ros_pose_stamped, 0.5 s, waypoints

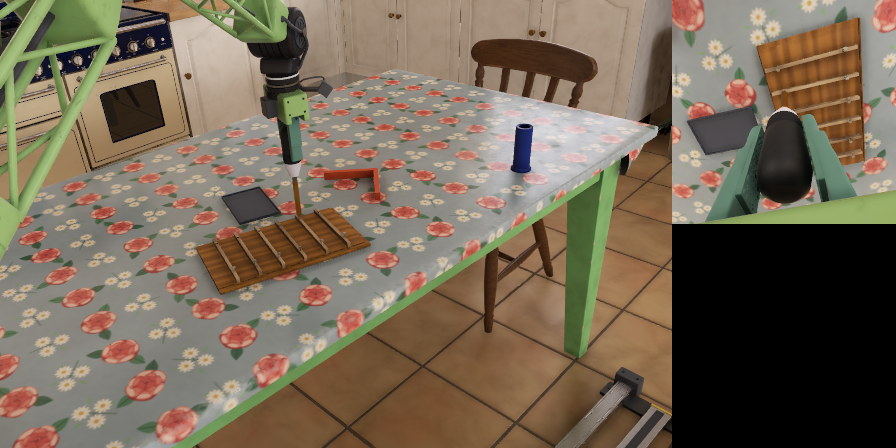R 1060 -59 162, 1 -1 -100, -75 -66 0, 36. Base. Camera 28 -458 633, 83 26 -50, 25 -96 -7
pose: {position: {x: 1.0598, y: -0.0595, z: 0.1624}, orientation: {x: 0.910, y: -0.415, z: 0.005, w: 0.002}}
gripper: {position: 0.0360}
base: {forward: 0.0000, left: 0.0000, turn_left: 0.000}

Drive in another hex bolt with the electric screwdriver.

pose: {position: {x: 1.0509, y: -0.0635, z: 0.1812}, orientation: {x: 0.910, y: -0.415, z: 0.005, w: 0.001}}
gripper: {position: 0.0000}
